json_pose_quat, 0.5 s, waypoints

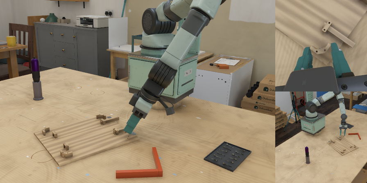R 381 97 53, 20 -42 -88, -90 -43 0, 40. Camera 1094 614 485, -78 -53 -33, -57 82 2
{"arm": {"position": [0.381, 0.097, 0.053], "rotation": [0.128, 0.822, -0.516, 0.203], "gripper": 0.040}}

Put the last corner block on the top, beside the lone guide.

{"arm": {"position": [0.379, 0.098, 0.036], "gripper": 0.033}}
